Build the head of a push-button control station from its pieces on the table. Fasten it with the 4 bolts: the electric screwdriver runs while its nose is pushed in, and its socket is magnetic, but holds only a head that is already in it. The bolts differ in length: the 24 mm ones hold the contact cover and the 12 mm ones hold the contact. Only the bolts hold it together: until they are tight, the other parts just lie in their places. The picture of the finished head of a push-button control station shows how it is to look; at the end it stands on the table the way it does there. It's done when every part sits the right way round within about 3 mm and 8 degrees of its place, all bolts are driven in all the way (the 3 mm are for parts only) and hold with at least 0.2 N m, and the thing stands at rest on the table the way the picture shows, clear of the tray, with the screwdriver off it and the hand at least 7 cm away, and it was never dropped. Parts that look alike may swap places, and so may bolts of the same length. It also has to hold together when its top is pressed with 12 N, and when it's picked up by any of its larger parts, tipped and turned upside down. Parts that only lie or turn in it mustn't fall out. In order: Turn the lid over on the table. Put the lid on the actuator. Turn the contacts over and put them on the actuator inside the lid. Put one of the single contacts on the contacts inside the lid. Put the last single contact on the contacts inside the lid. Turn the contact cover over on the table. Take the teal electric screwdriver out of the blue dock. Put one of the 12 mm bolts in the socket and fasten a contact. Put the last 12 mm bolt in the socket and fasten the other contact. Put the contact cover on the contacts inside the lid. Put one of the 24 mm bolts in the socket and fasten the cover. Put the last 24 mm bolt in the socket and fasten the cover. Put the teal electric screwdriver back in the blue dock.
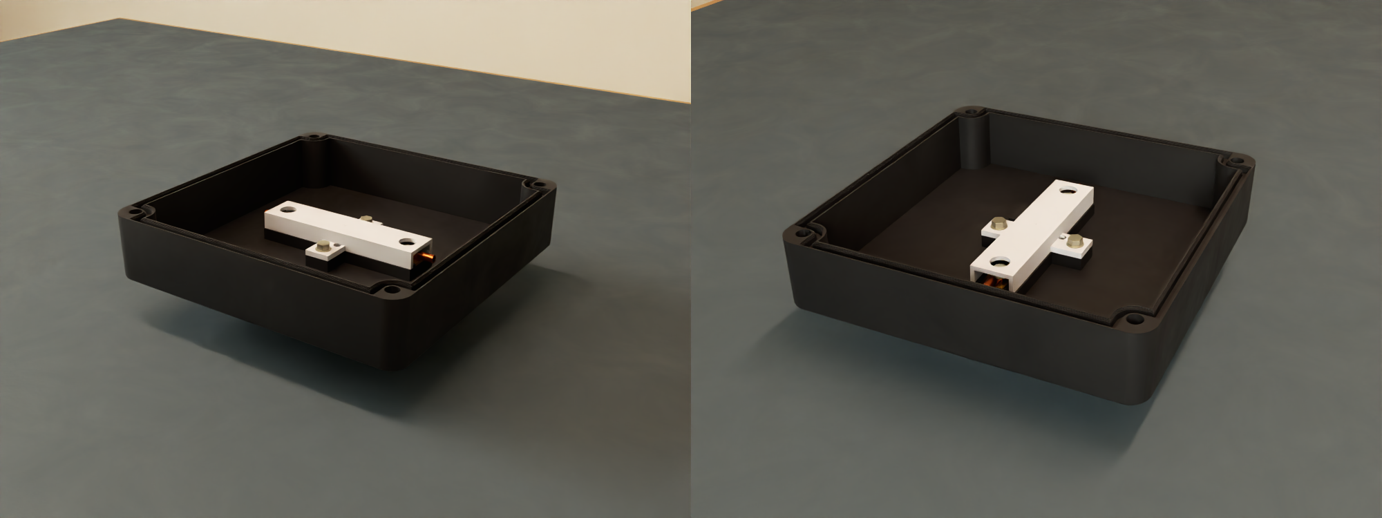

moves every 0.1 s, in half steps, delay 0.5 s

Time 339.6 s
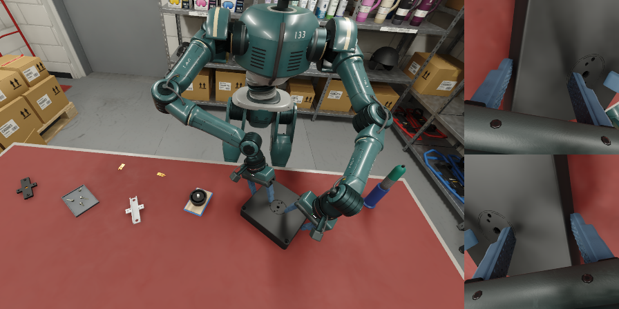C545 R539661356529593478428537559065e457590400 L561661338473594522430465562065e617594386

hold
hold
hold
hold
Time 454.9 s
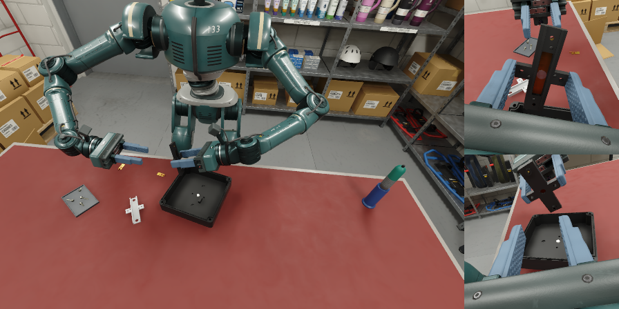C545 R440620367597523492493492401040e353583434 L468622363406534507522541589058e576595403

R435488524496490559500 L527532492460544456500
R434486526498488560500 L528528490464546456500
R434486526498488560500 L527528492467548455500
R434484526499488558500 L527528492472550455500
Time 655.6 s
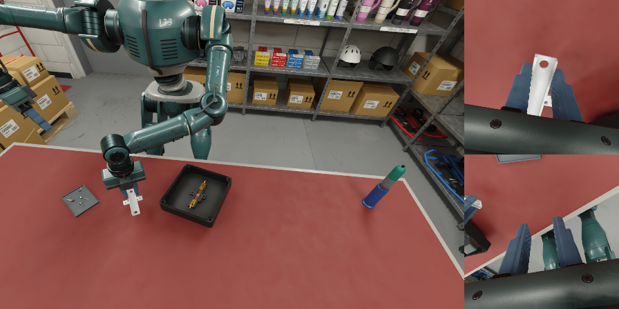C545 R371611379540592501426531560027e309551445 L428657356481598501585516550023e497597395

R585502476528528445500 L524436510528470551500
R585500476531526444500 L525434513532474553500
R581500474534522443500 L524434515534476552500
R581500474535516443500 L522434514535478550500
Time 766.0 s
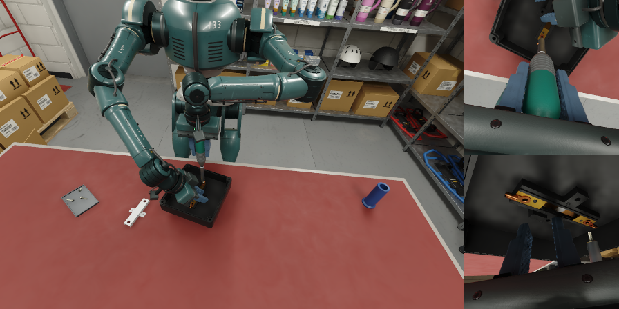C545 R487658352555580523453507588025e418578395 L482620367504600498400504509030e557568388

hold
hold
R500520500
R500522500 L499500497
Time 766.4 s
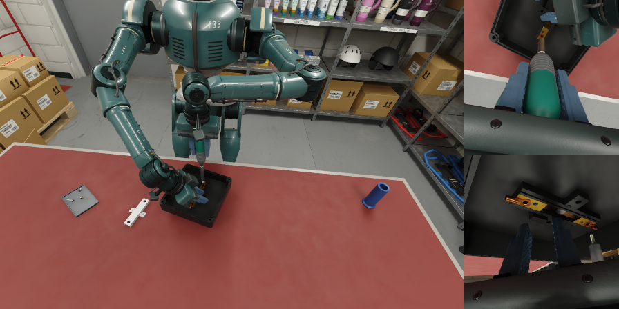C545 R487658352555580524453507588025e418579395 L482620367504600498400504509030e557568388

L499504497
L499508497
L499510497
L499508497
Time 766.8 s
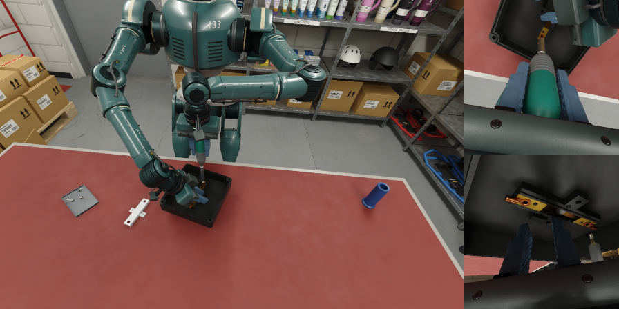C545 R487658352555580524453507588025e418579395 L482620367504600498400504509030e557568388

L501508498
L501508498
L501508498
hold
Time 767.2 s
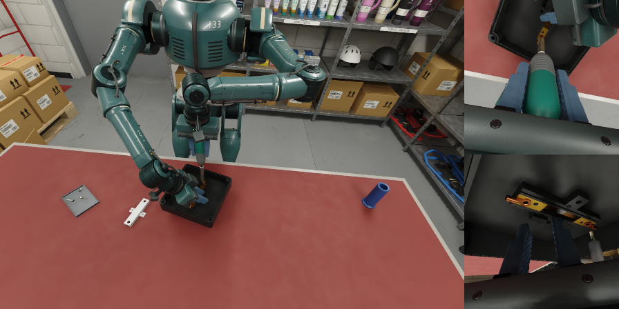C545 R487658352556580524453507588025e418579395 L482621367504600498400504509030e557568388

L500502496
L501500494
L503500497
L504500500
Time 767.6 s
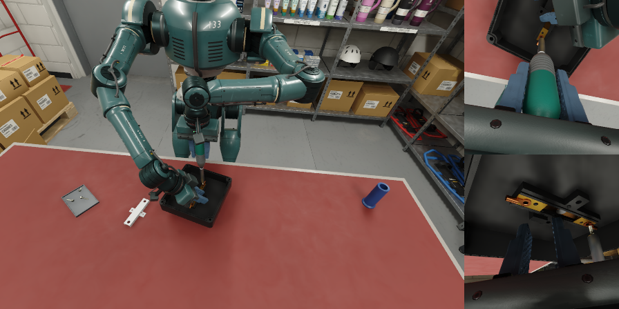C545 R487658352556580524453507588025e418579395 L482623367504600498400504509030e557569388

L504500502
L499500502
L496500500
L494500499
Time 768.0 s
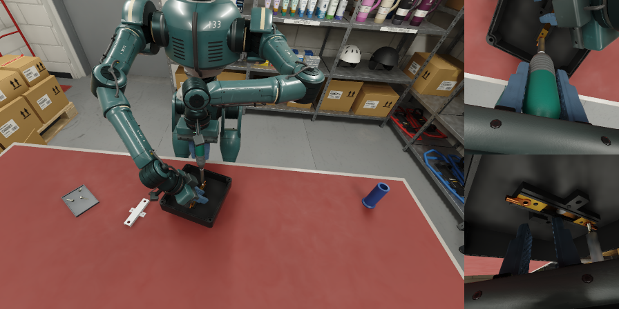C545 R487658352556580524453507588025e418579395 L482623367504600498400504509030e557569388

L495500496
L498500495
L501502494
L502502494
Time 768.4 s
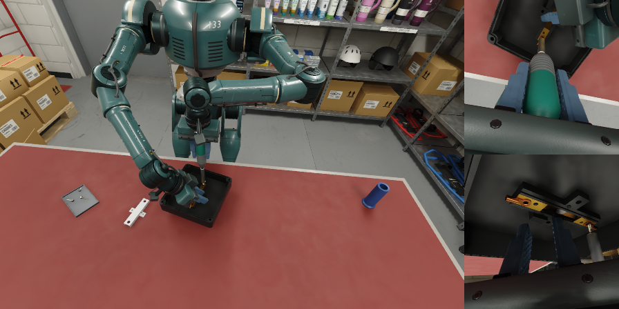C545 R487658352556580524453507588025e418579395 L482623368504600498400504509030e557569388

L503502497
L504502500
hold
L501506498
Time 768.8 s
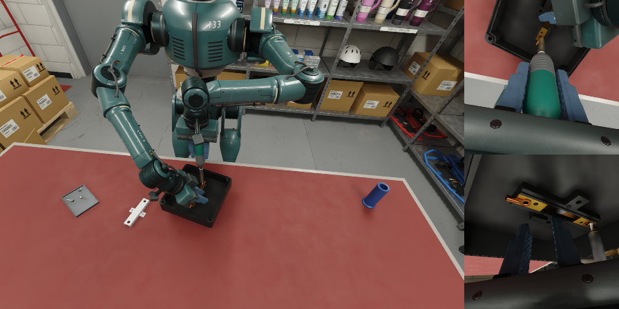C545 R487658352556580524453507588025e418579395 L482623367504600498400504509030e556569388

L501508498
L502510496
L501500498
hold
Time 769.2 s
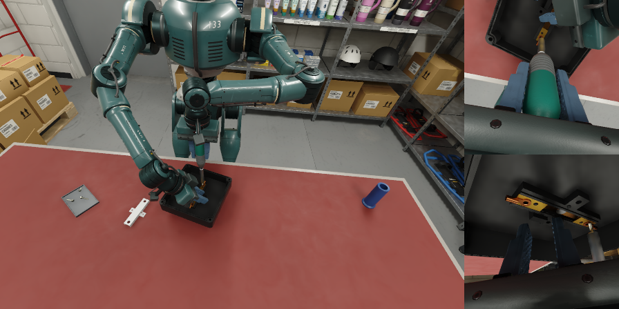C545 R487658352556580524453507588025e418579395 L482623367503600498400504509030e557569388

hold
hold
L500502496
hold
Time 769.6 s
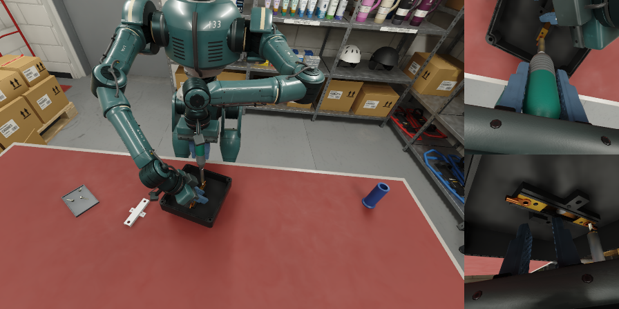C545 R487658352556580524453507588025e418579395 L482623367503600498400504508030e557569388

hold
hold
hold
L500500496
hold
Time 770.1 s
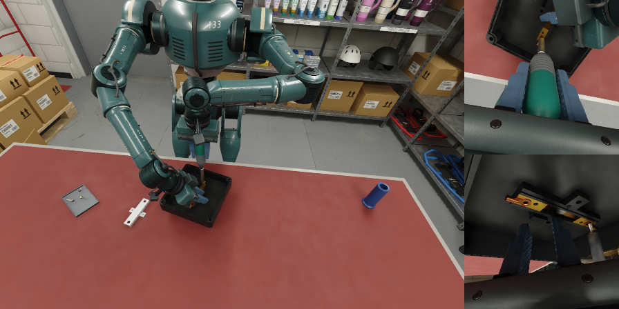C545 R487658352556580524453507588025e418579395 L482623367504600499400504509030e556569388

hold
L501500498
L501502498
L503502499
L504502500
L502502501
L497502501
L496502500
L495502496
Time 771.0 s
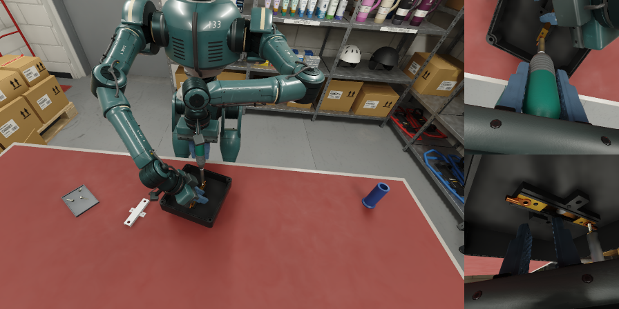C545 R487658352556580524453507588025e418579395 L482623367504600498400504509030e557569388

L497502492
L500502491
L503502493
L504502495
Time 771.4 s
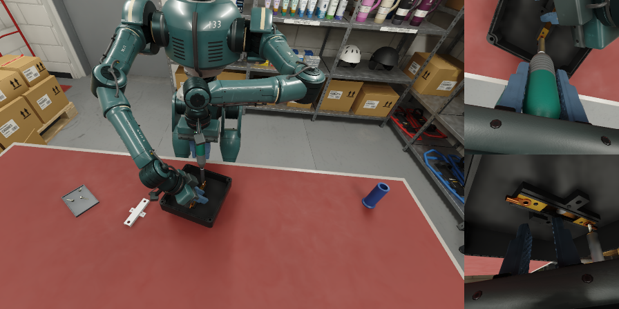C545 R487658352556580524453507588025e418579395 L482623368504600498400504509030e556569388

L505504498
L502504501
hold
L498504499
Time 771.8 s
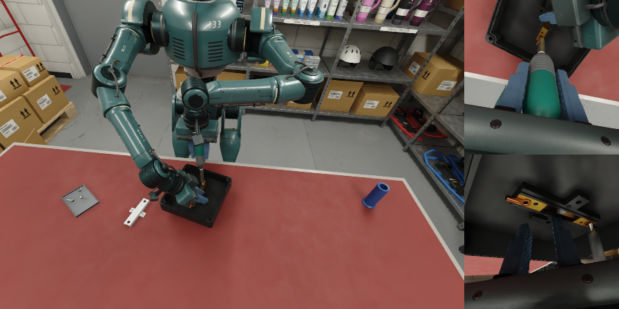C545 R487658352556580524453507588025e418579395 L482623367504600499400504509030e556569388

hold
L499506497
L499510497
L501500498
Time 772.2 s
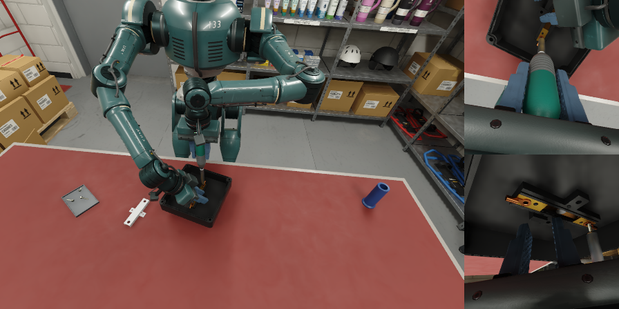C545 R487658352556580524453507588025e418579395 L482623367503600498400504508030e557569388

hold
hold
hold
hold
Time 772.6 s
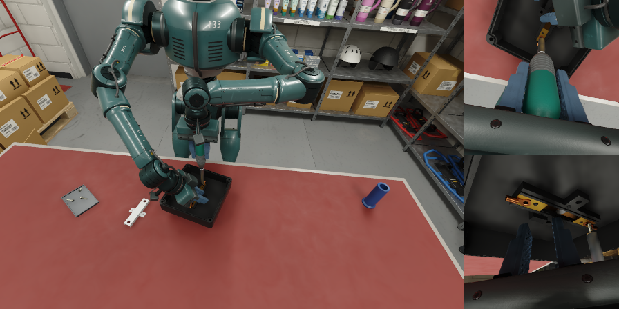C545 R487658352556580524453507588025e418579395 L482624367504600498400504509030e556569388

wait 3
L499500497
hold
L500498496
hold
L499500497
hold
L498504499
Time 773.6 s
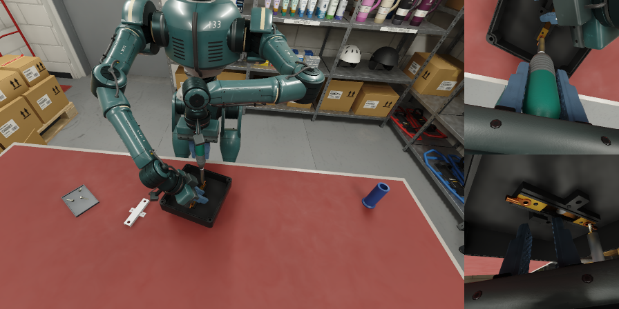C545 R487658352556580524453507588025e418579395 L482623367504600498400504509030e556569388

hold
L497502497
L498502495
L501502494
L504502495
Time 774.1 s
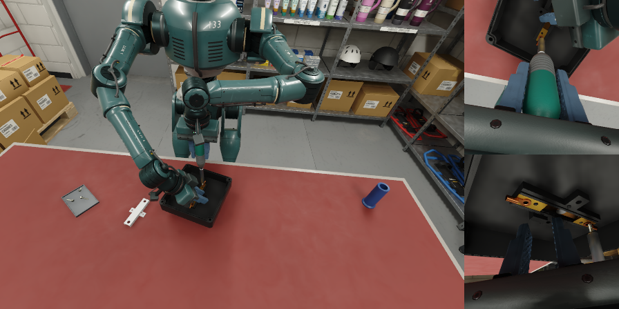C545 R487658352556580524453507588025e418579395 L482623367504600498400504509030e556569388

L506502496
L506502501
L504502502
L499502502
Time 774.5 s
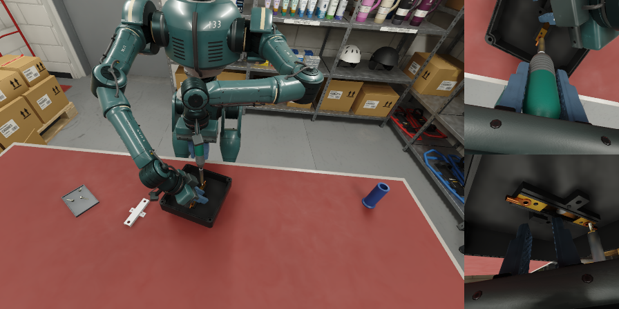C545 R487658352556580524453507588025e418579395 L481623367504600498400504509030e556569387

hold
L496502498
L497504497
L498504495
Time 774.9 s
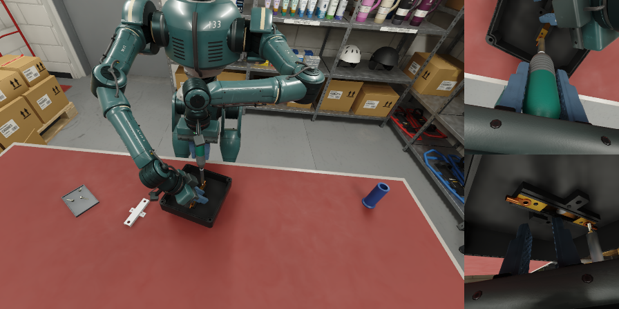C545 R487658352556580524453507588025e418579395 L482623367503600498400503508030e557569388

L501504494
L500502496
hold
hold
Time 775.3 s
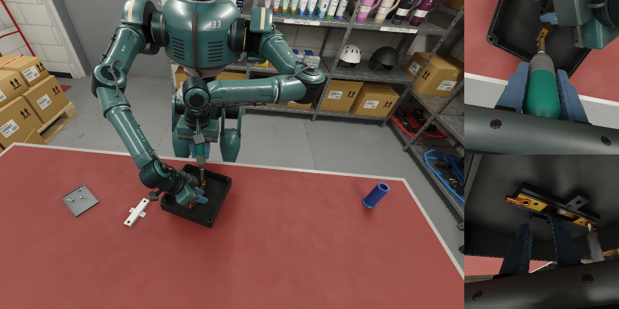C545 R487658352556580524453507588025e418579395 L482623367504600498400504509030e556569388

hold
hold
hold
hold
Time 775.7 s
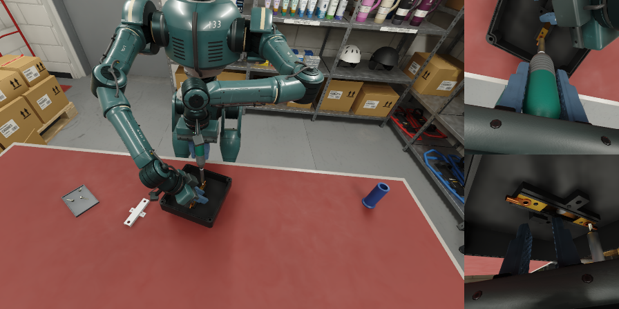C545 R487658352556580524453507588025e418579395 L482623367504600499400504509030e556569388

L502502496
L502500496
L503498497
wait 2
L501502498
hold
L502504496
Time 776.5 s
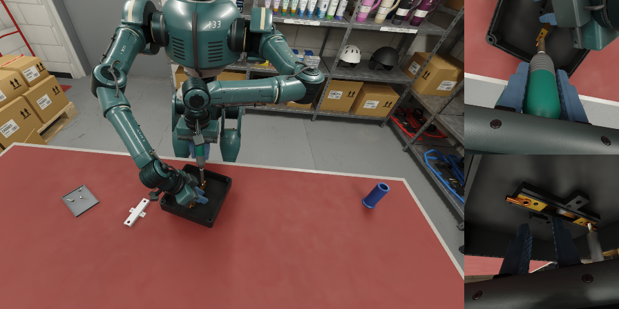C545 R487658352556580524453507588025e418579395 L482623367504600498400504509030e556569388

hold
L503502497
L504502500
L501502503
L497502501
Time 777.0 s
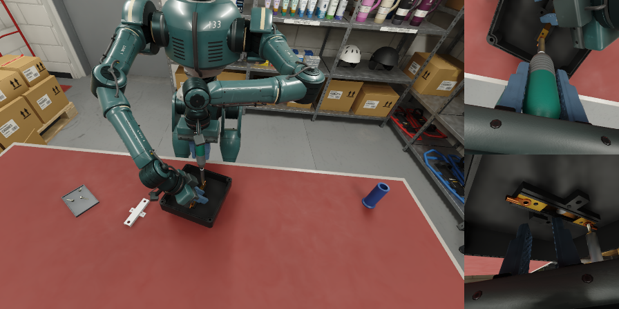C545 R487658352556580524453507588025e418579395 L482623367504600498400504509030e557569388

L494502499
L495502496
L498502495
L501502494
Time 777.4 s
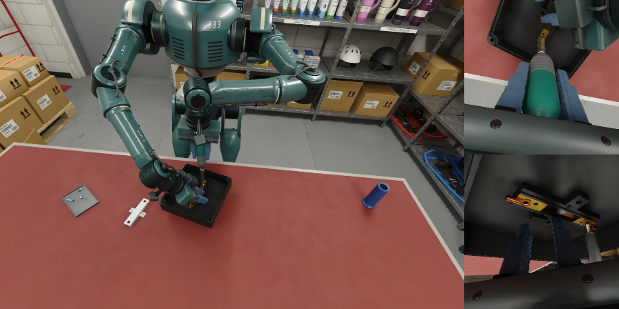C545 R487658352556580524453507588025e418579395 L483623367503600498400504509030e557569388

hold
L502502494
L503502497
L503502499
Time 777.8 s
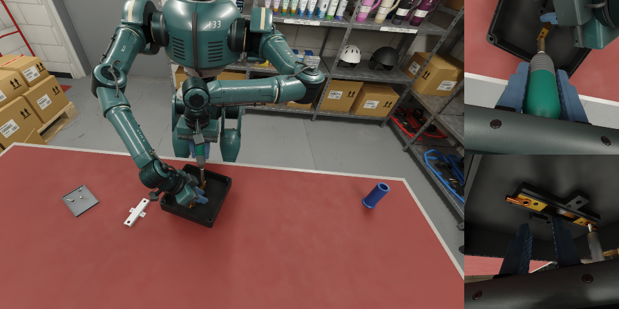C545 R487658352556580524453507588025e418579395 L482623367504600498400504509030e556569388

L500504500
L498506499
L498510499
L501500498
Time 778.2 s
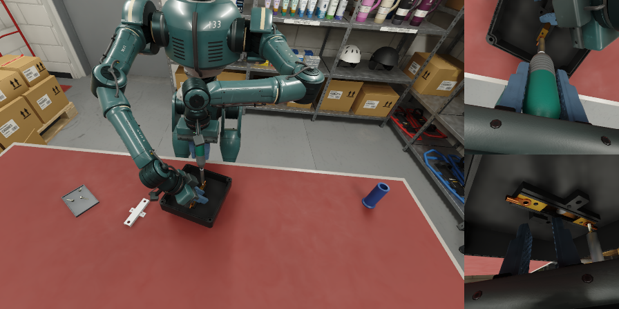C545 R487658352556580524453507588025e418579395 L482623367504600499400504509030e557569388

hold
hold
hold
hold
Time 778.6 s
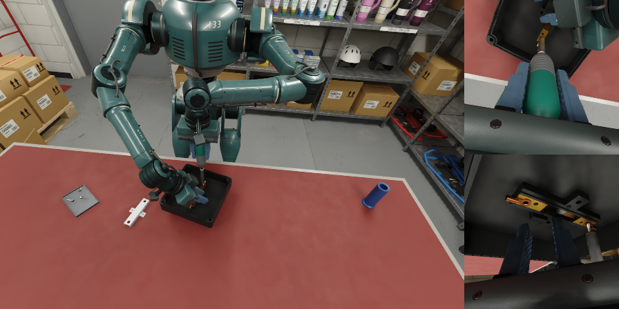C545 R487658352556580524453507588025e418579395 L482624367504600498400504509030e556570388

hold
hold
hold
L499500497
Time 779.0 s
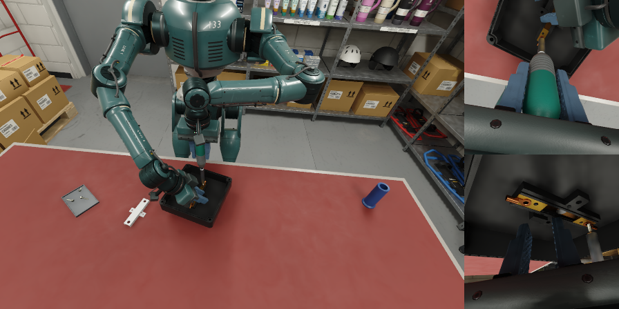C545 R487658352556580524453507588025e418579395 L482623367504600498400504509030e557569388

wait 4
L501502498
L502504501
L501504503
L497504501
L496504498
L495504496
L499504493
L501502494
L502502494
